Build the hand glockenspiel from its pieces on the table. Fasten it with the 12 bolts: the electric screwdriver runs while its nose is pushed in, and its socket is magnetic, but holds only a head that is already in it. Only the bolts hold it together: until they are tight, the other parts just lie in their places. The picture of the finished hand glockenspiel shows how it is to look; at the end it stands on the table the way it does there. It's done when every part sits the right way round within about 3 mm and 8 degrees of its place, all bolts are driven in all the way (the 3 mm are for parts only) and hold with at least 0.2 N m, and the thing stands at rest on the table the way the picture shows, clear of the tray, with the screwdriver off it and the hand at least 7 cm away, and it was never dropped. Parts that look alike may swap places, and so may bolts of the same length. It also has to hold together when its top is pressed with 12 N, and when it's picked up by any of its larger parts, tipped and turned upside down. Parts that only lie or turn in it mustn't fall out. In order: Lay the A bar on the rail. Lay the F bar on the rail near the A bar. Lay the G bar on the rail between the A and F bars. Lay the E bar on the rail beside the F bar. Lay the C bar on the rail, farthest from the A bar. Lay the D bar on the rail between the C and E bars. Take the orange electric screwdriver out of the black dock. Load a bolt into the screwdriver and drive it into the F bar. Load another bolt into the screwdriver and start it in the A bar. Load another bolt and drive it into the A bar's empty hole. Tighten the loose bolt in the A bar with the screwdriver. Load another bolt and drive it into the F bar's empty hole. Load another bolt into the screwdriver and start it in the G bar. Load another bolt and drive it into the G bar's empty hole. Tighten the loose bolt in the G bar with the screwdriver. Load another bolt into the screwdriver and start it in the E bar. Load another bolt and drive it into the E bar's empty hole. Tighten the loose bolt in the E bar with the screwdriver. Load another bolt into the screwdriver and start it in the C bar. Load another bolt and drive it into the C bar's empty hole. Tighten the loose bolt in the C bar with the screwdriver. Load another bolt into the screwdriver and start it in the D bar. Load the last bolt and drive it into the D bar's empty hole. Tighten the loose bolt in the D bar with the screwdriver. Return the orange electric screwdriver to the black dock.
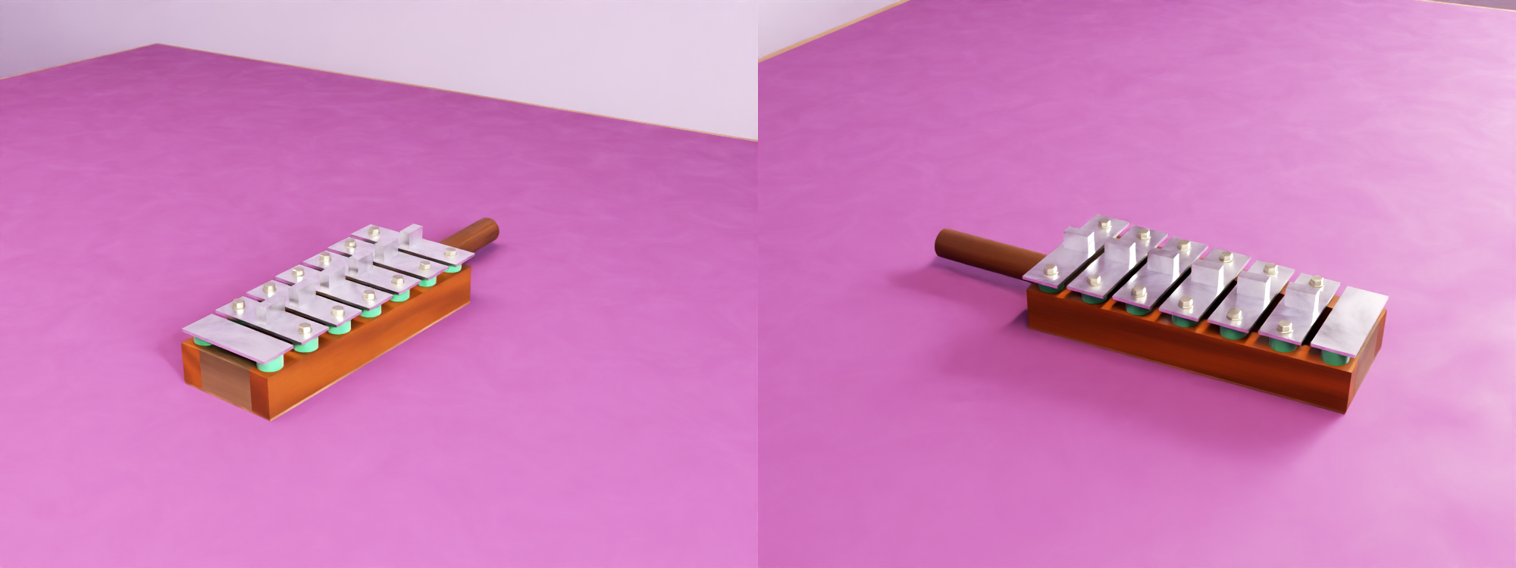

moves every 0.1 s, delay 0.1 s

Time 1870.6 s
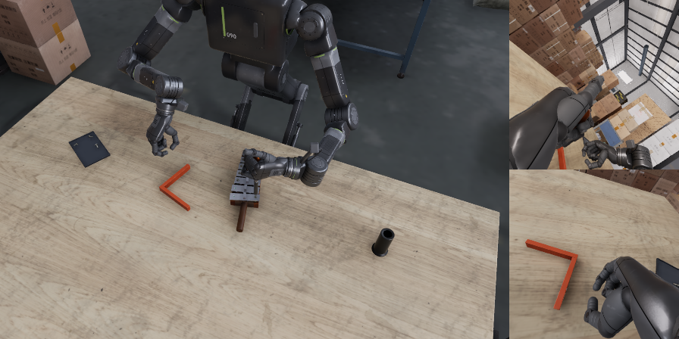C551 R428759480527595486421513440003t517533606i518560608m507543574r490540566l478539560e390730566 L494717447423482561560510579000t569406579i522467569m505471561r488472558l471450572e579743506

R454501512505519504500
R455502513505519504500
R453504513505520504500e491492508
R451504512505520504500
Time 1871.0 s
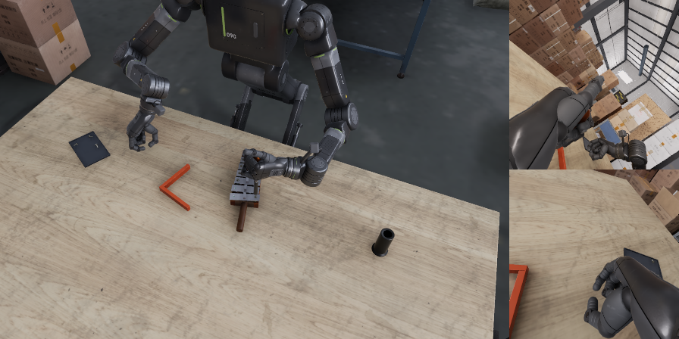C551 R408761485518597486407512465003t517533606i518560608m507543574r490540566l478539560e387728570 L494717447423482561560510579000t569406579i522467569m505471561r488472558l471450572e579743506

R450502512504520504500
R450502512504520504500
R451502512504519504500
R452503512505519504500
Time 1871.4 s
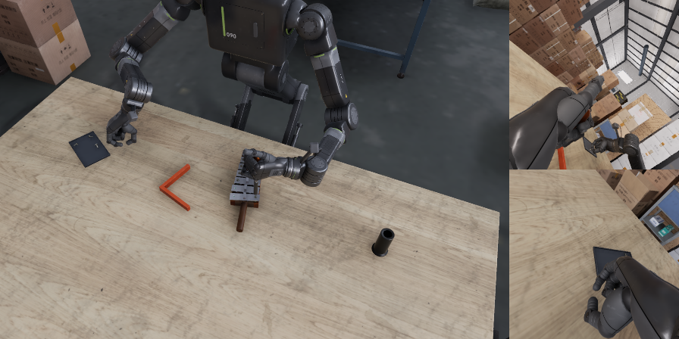C551 R385762490509599489400508496003t517533606i518560608m507543574r490540566l478539560e385725572 L494717447423482561560510579000t569406579i522467569m505471561r488472558l471450572e579743506

R453503511505519504500e495493496
R453503511505520505500
R453501512504520505500
R455501513504520504500
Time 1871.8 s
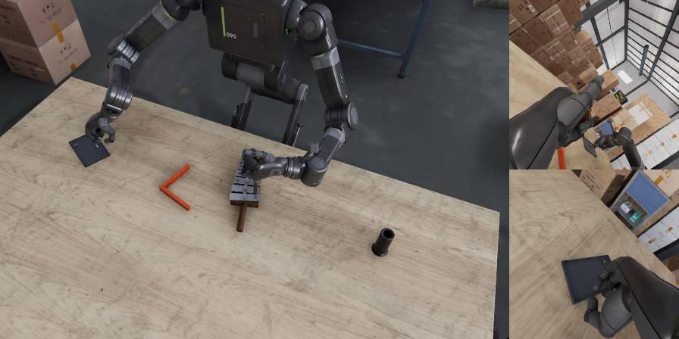C551 R367764494502600494402503521003t517533606i518560608m507543574r490540566l478539560e383723570 L494717447423482561560510579000t569406579i522467569m505471561r488472558l471450572e579743506

R454502512504519504500
R457507511505519504500
R461512508504517504500e502494483
R470516507503514503500
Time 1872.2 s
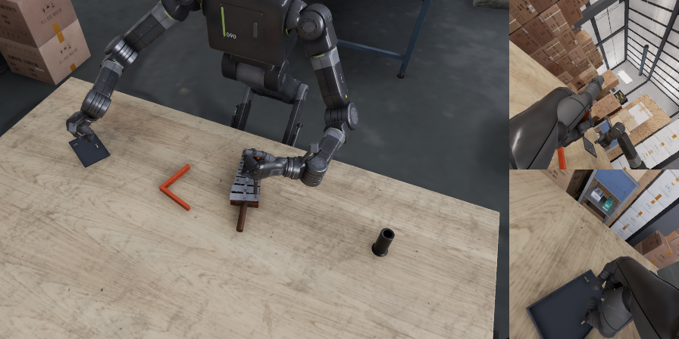C551 R347767500496600501413496549003t517533606i518560608m507543574r490540566l478539560e383721565 L494717447423482561560510579000t569406579i522467569m505471561r488472558l471450572e579743506

R479516506502510503500
R490513505501506502500
R497509503
R501505501
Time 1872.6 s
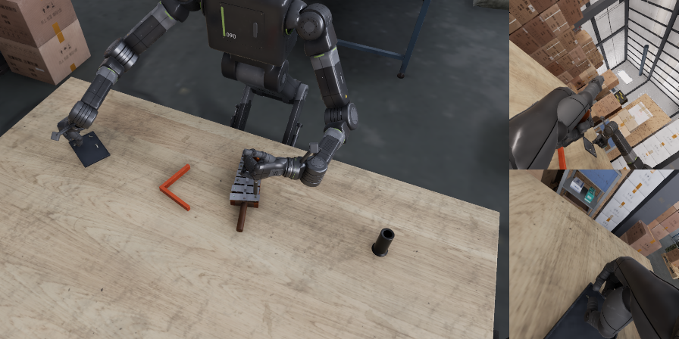C551 R341772501494600504418492557003t517533606i518560608m507543574r490540566l478539560e385721561 L494717447423482561560510579000t569406579i522467569m505471561r488472558l471450572e579743506

hold
hold
hold
hold
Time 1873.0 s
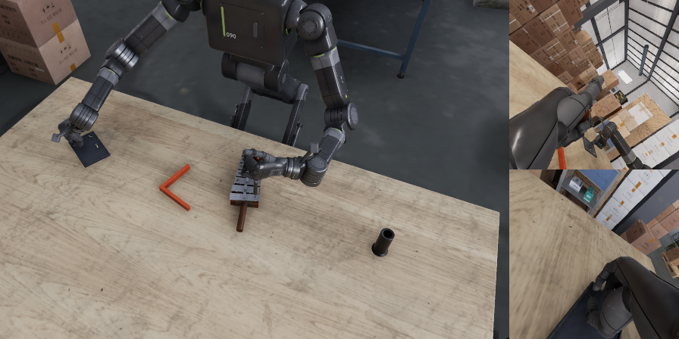C551 R341774501493600504418492557003t517533606i518560608m507543574r490540566l478539560e385721561 L494717447423482561560510579000t569406579i522467569m505471561r488472558l471450572e579743506

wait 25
R501499501
R501500501
R502502501
R502504501
R501505501500500501500
R500504501
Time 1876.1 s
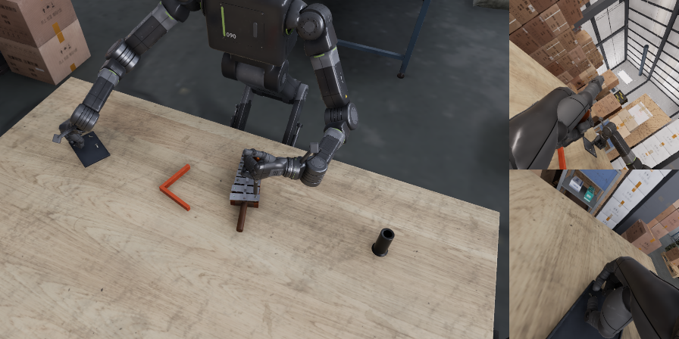C551 R342775501493600504418492557003t517533606i518560608m507543574r490540566l478539560e386722561 L494717447423482561560510579000t569406579i522467569m505471561r488472558l471450572e579743506

R500503501
hold
hold
Rt500502500i500497499
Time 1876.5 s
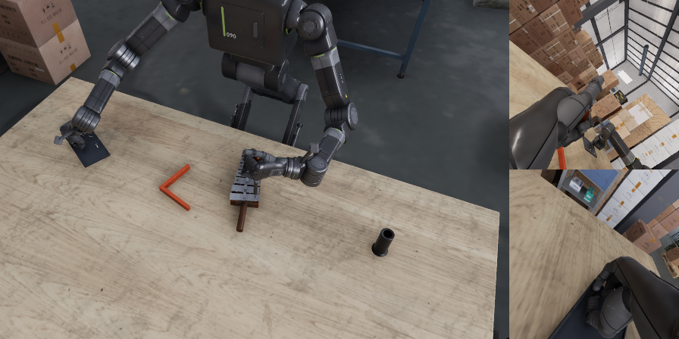C551 R341776501493600504418492557003t517534606i518560608m507543574r490540566l478539560e386722561 L494717447423482561560510579000t569406579i522467569m505471561r488472558l471450572e579743506

Rt500504501i500495500
Rt500504500i500495500
Ri500495500
Ri501495499
Rt500501500
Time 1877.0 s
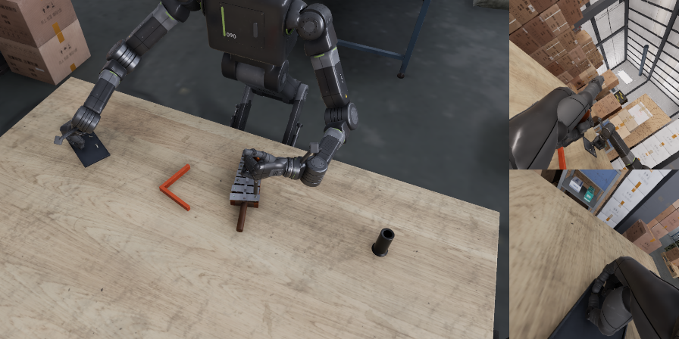C551 R341776501493600504418492557000t517538606i519554608m507543574r490540566l478539560e386722561 L494717447423482561560510579000t569406579i522467569m505471561r488472558l471450572e579743506

Rt500502501
R501499501t500500499
Rt501502498i501497498m500500497r500500497l501500498
hold
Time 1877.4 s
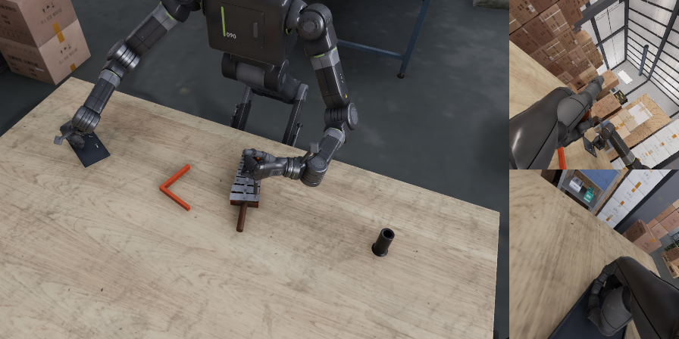C551 R342776502493600504418492557000t517538606i519553608m507543574r490540566l478539560e386722561 L494717447423482561560510579000t569406579i522467569m505471561r488472558l471450572e579743506

Ri500496499m500500497r500500497l501500497
Rt500503499m500500497r500500497
Rm500500497l500500498
R500497501m500500497r500500497l500500498
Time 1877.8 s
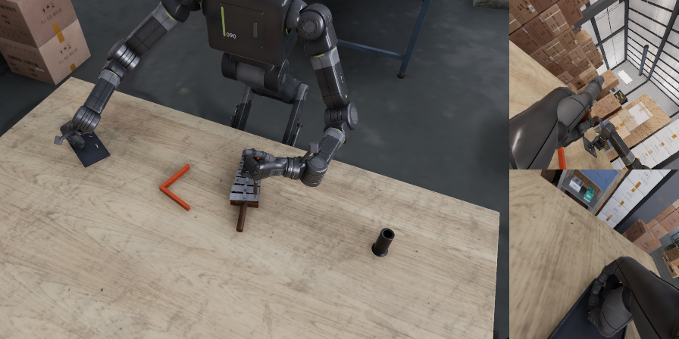C551 R342776502493600504418492557000t518538606i519551608m507544570r490540562l479540557e386722561 L494717447423482561560510579000t569406579i522467569m505471561r488472558l471450572e579743506

R500496500m500500497r500500497l500500498
R500493500m500500497l500501498
R500491500r499501498l500501498
R500491501i501497498m500501498l500501498
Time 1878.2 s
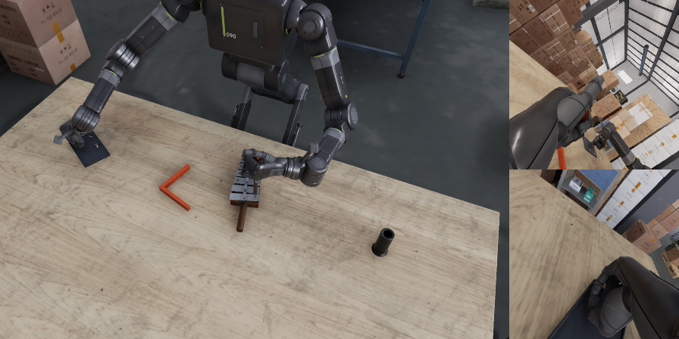C551 R341775501493600504418492557000t517538606i519551608m507544566r490540559l479540554e386722561 L494717447423482561560510579000t569406579i522467569m505471561r488472558l471450572e579743506

R500493501
Rr500501499
hold
Rr500501499
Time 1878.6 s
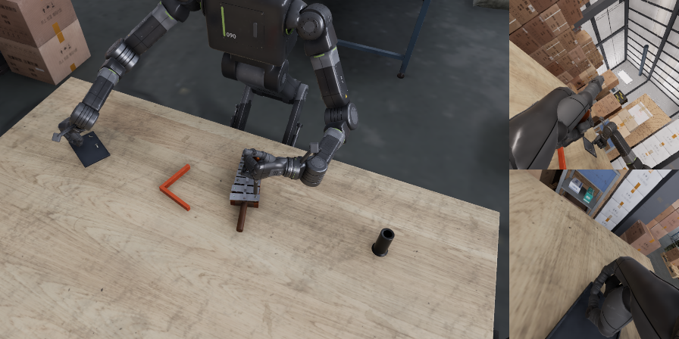C551 R341773501493600504418492557000t517538606i520551608m507545565r490542557l478541552e385721561 L494717447423482561560510579000t569406579i522467569m505471561r488472558l471450572e579743506

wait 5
Rt501504498
hold
hold
hold
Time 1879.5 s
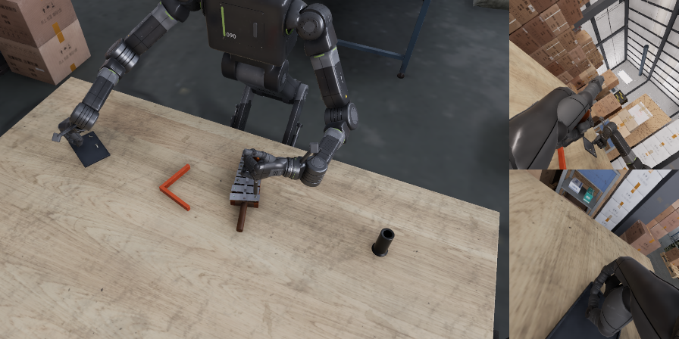C551 R341773501493600504418492557000t518538606i520551608m507545565r490542557l478541552e385721561 L494717447423482561560510579000t569406579i522467569m505471561r488472558l471450572e579743506

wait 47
R502498502
R504497503
R508496504
R511495505
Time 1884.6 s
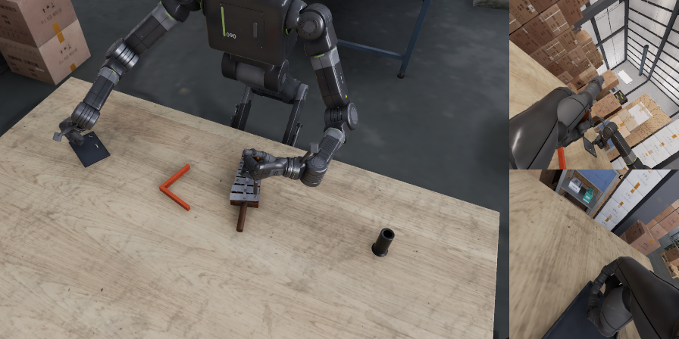C551 R343772502493600504418492557000t518538606i520551608m507545565r490542557l478541552e385722563 L494717447423482561560510579000t569406579i522467569m505471561r488472558l471450572e579743506

R512497506
R508503505
R504508503
R501509501
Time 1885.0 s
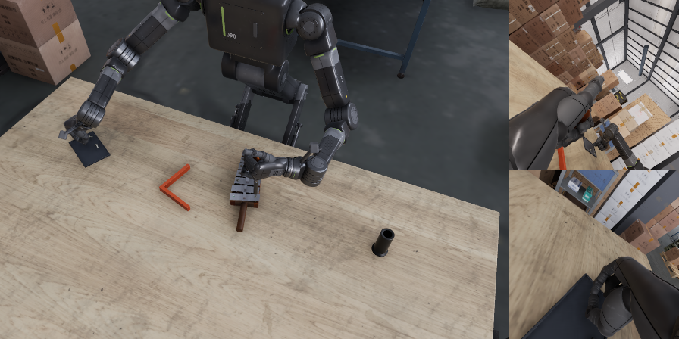C551 R346774504493600504418492557000t518538606i520551608m507545565r490542557l478541552e385723565 L494717447423482561560510579000t569406579i522467569m505471561r488472558l471450572e579743506

R501508501
R501505501
Rt501502499i500498498
Rt500501500i500499500
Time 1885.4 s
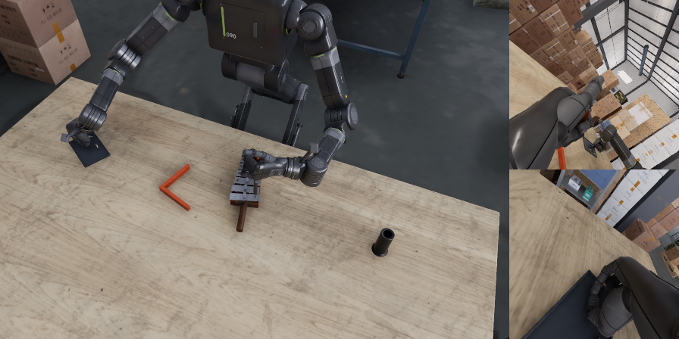C551 R346776504493600504418492557000t518538606i520551608m507545565r490542557l478541552e386724565 L494717447423482561560510579000t569406579i522467569m505471561r488472558l471450572e579743506

Rt500499500i500501500
Rt500498500i500502500
Rt500497500i500503500
Rt500495500i499508500m500499502r500500502l500500502
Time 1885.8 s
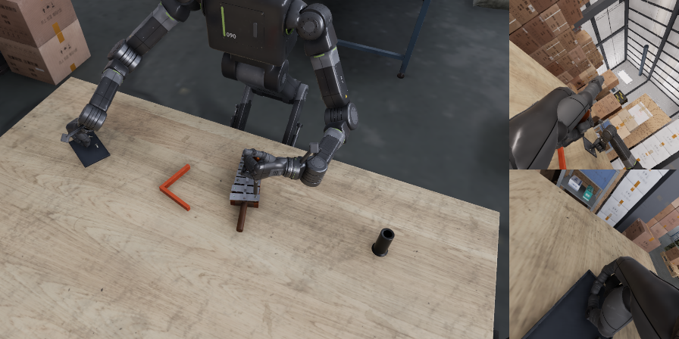C551 R346776504493600504418492557000t518536606i519553608m507545565r490542557l478541552e386724565 L494717447423482561560510579000t569406579i522467569m505471561r488472558l471450572e579743506

Rt500494500i499509500m500499505l500500503
Rt500497500m500500506r500499506l500499503
Ri499503500m500500506r500500504l500500503
Rm499500505r500500504l500500502
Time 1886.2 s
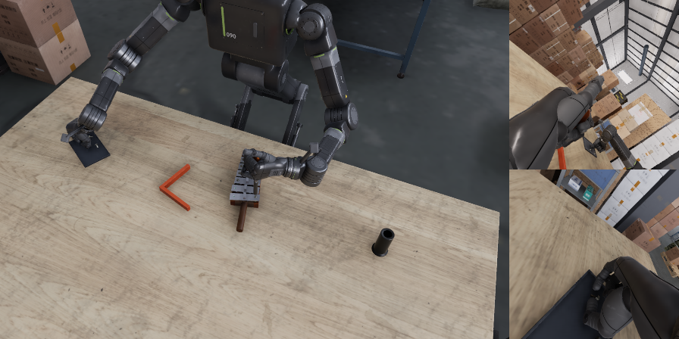C551 R346776504493600504418492557006t518532606i518562608m507544571r490541562l478540556e386724565 L494717447423482561560510579000t569406579i522467569m505471561r488472558l471450572e579743506

R500498501r500500502l500500502
R500496501r500500502
R500493501m500500501l500500501
R501490501r500499501l501500501
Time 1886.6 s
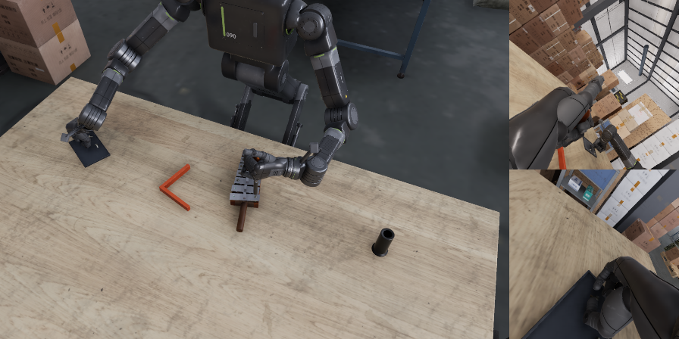C551 R346775504493600504418492557006t518532606i518562608m506543574r490541565l478540558e386724565 L494717447423482561560510579000t569406579i522467569m505471561r488472558l471450572e579743506

R501488501r500499501
R500489500
R499492500l500499501
Rr500500501
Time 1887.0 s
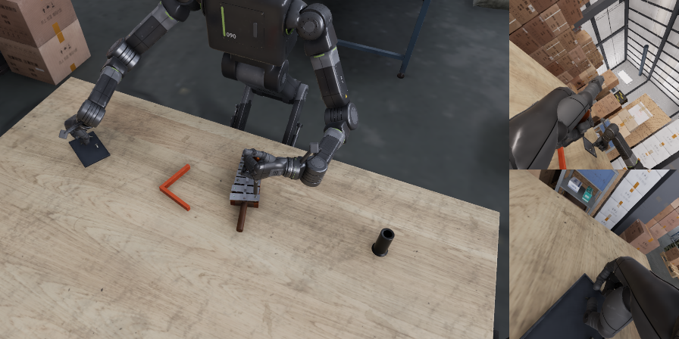C551 R346771504493600504418492557006t518532606i518562608m506543574r490540565l479540559e385723565 L494717447423482561560510579000t569406579i522467569m505471561r488472558l471450572e579743506

hold
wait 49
R501499501500499500500
R501499501500498499500
R501498501499494499500
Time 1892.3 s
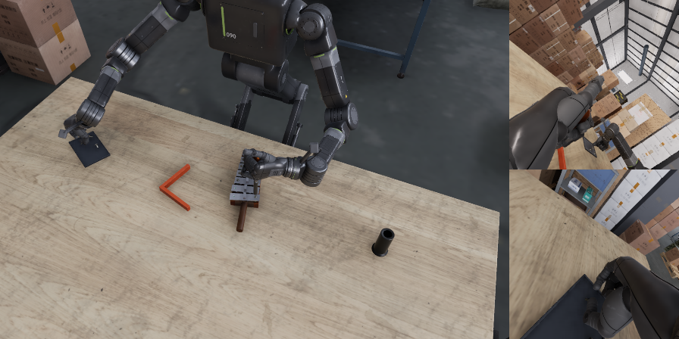C551 R346771504493600504417492556006t518532606i518562608m506543574r490540566l478539559e385723565 L494717447423482561560510579000t569406579i522467569m505471561r488472558l471450572e579743506

R500498501499490499500e492496513
R501498502498486498500
R500498502498483497500
R500498502497481497500
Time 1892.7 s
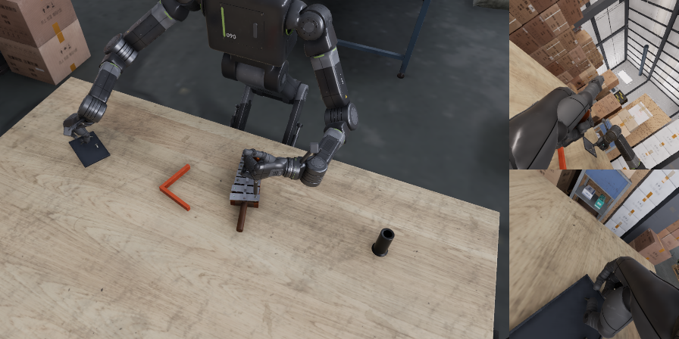C551 R346771504495600501408495540006t518532606i518562608m506543574r490540566l478539559e382721572 L494717447423482561560510579000t569406579i522467569m505471561r488472558l471450572e579743506

R500498501497480497500
R501498501498480497500
R501498500498481497500
R501498500497481497500
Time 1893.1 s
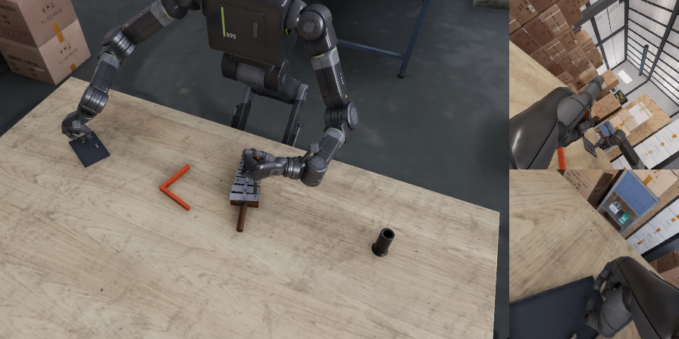C551 R346771504500600497401500513006t518532606i518562608m506543574r490540566l478539559e378719581 L494717447423482561560510579000t569406579i522467569m505471561r488472558l471450572e579743506

R500498501497480497500
R500497501497480497500
R500498501498481497500
R500499501498481497500
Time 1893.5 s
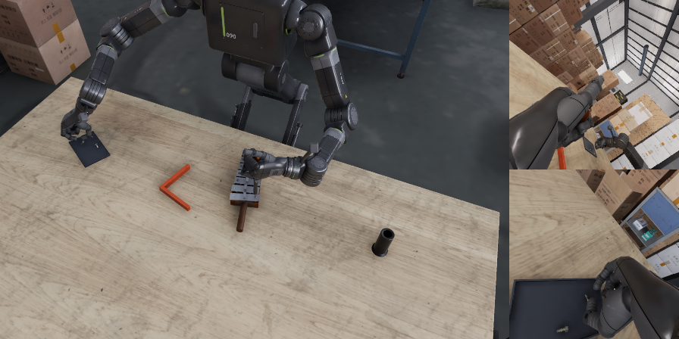C551 R347770503505600495401504486006t518532606i518562608m506543574r490540566l478539559e376715589 L494717447423482561560510579000t569406579i522467569m505471561r488472558l471450572e579743506

R500499500497480497500e494485517
R500499500497480497500
R500499501497481497500
R500500501497481497500
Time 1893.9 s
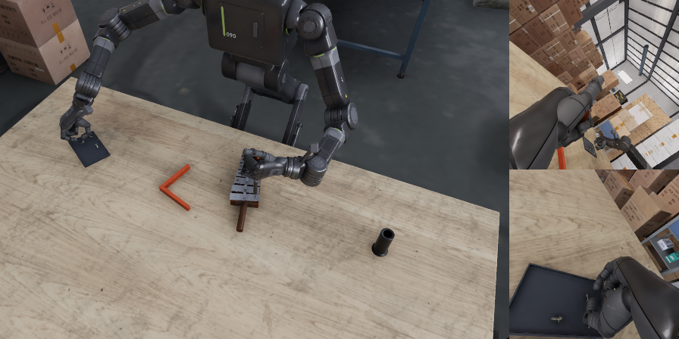C551 R347771503511599493409507459006t518532606i518562608m506543574r490540566l478539559e374709595 L494717447423482561560510579000t569406579i522467569m505471561r488472558l471450572e579743506

R500500501497481497500
R500500500498480497500
R500500500498480497500
R500499500497481497500
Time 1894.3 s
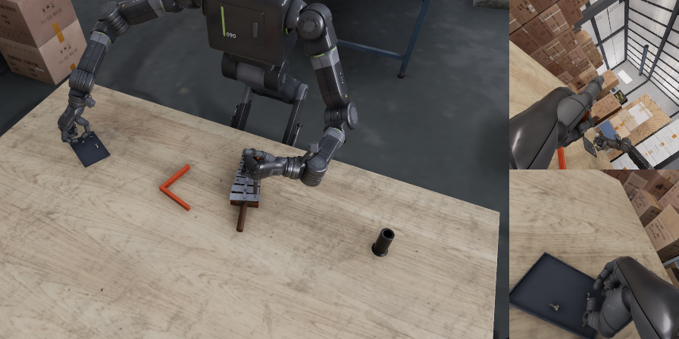C551 R347771503517598494425509435006t518532606i518562608m506543574r490540566l478539559e373706599 L494717447423482561560510579000t569406579i522467569m505471561r488472558l471450572e579743506

R500499500497481497500
R500499500498480497500
R499500500498480497500
R500500501497480497500
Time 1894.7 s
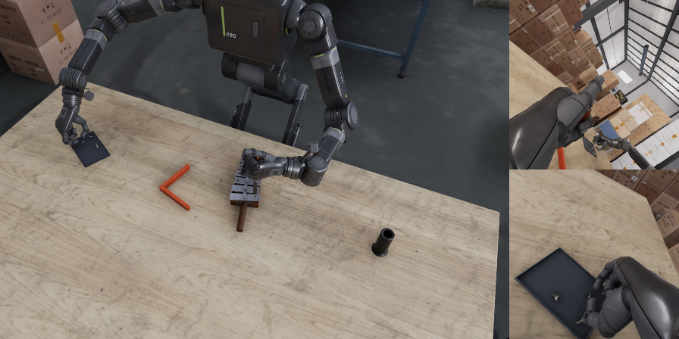C551 R347771504523597497445510417006t518532606i518562608m506543574r490540566l478539559e372704599 L494717447423482561560510579000t569406579i522467569m505471561r488472558l471450572e579743506

R501499500497480497500
R501498500497480498500
R501499499498480498500
R501499500498480497500
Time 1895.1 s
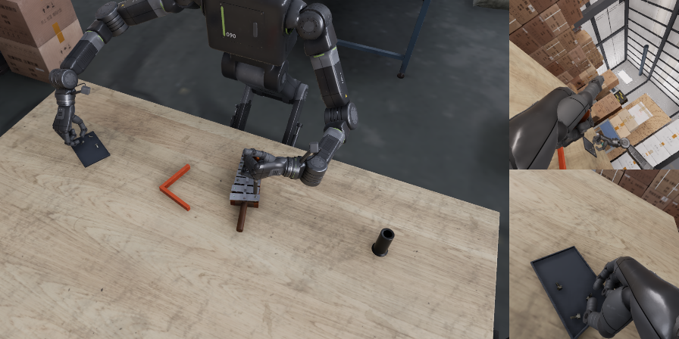C551 R347771504527596500471508405006t518532606i518562608m506543574r490540566l478539559e373707596 L494717447423482561560510579000t569406579i522467569m505471561r488472558l471450572e579743506

R501499499498480497500
R500498499497481497500
R501498499498481497500
R501498500498480498500
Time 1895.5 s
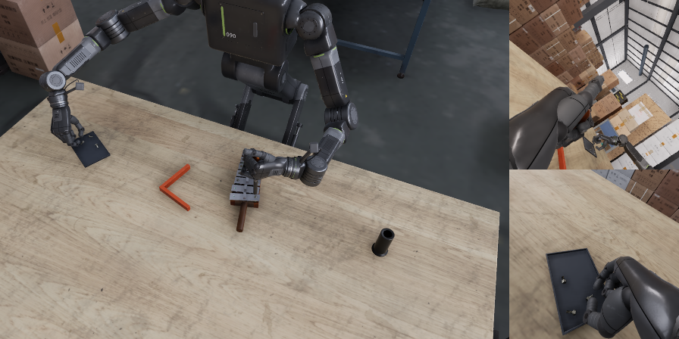C551 R347771503531595505498506400006t518532606i518562608m506543574r490540566l478539559e374710588 L494717447423482561560510579000t569406579i522467569m505471561r488472558l471450572e579743506

R501498500498480498500
R501498500498481497500
R501500500498482497500
R501502500498485498500
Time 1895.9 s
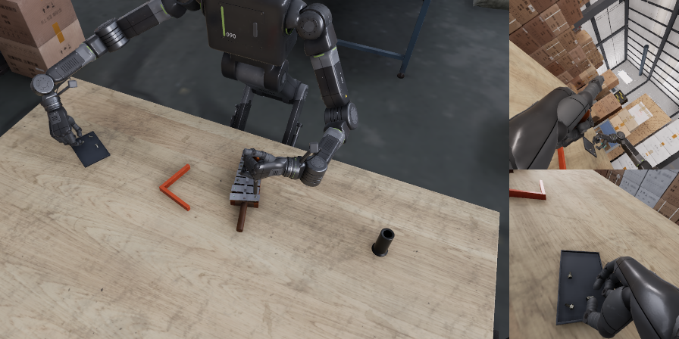C551 R347771503532594510525502403006t518532606i518562608m506543574r490540566l478539559e375711575 L494717447423482561560510579000t569406579i522467569m505471561r488472558l471450572e579743506

R500504500499489499500
R500505500500493500500
R501505501
R501503501500499500500
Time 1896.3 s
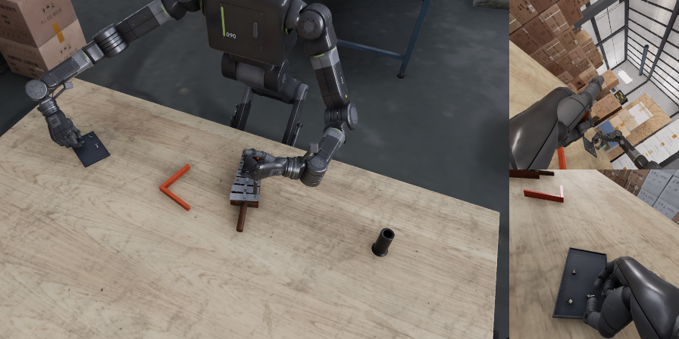C551 R347774503532594513536501407006t518532606i518562608m506543574r490540566l478539559e377710567 L494717447423482561560510579000t569406579i522467569m505471561r488472558l471450572e579743506

hold
hold
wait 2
R501499501
hold
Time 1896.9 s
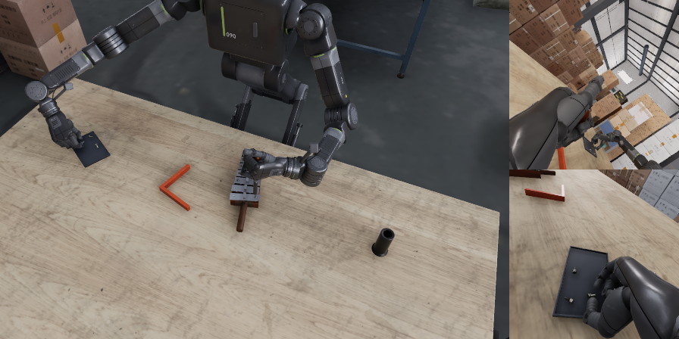C551 R347774503532594513536500407006t518532606i518562608m506543574r490540566l478539559e377710566 L494717447423482561560510579000t569406579i522467569m505471561r488472558l471450572e579743506

hold
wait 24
R500500500500501500500
R500502500
R500504500500502501500
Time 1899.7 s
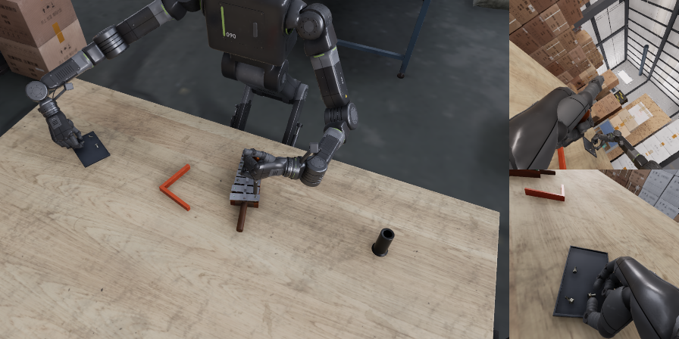C551 R347775503533594513535501406006t518532606i518562608m506543574r490540566l478539559e377710566 L494717447423482561560510579000t569406579i522467569m505471561r488472558l471450572e579743506

R500504501
R500503502
R501502501
hold
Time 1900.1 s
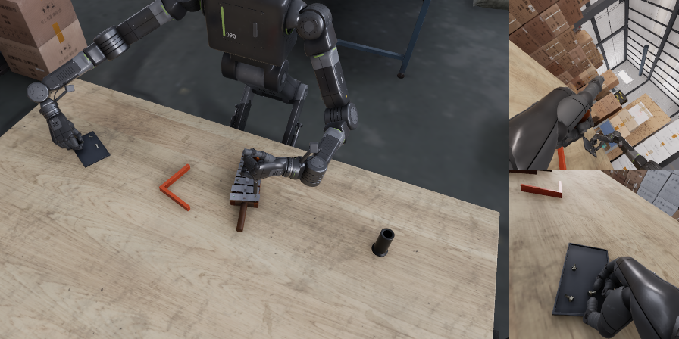C551 R347776504532594512533501406006t518532606i518562608m506543574r490540566l478539559e377711566 L494717447423482561560510579000t569406579i522467569m505471561r488472558l471450572e579743506

hold
Rt499504500i500496500
Ri500495500
Rt500504500
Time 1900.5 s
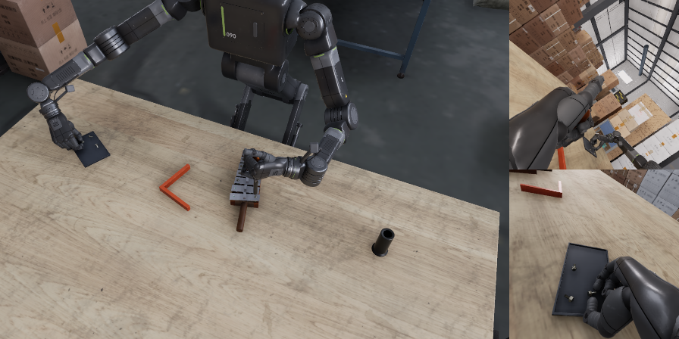C551 R347776503532594512533501406002t518534606i518559608m506543574r490540566l478539559e377711566 L494717447423482561560510579000t569406579i522467569m505471561r488472558l471450572e579743506

Ri501495500
Rt500502500i501495500
hold
Rt499502500i500496500
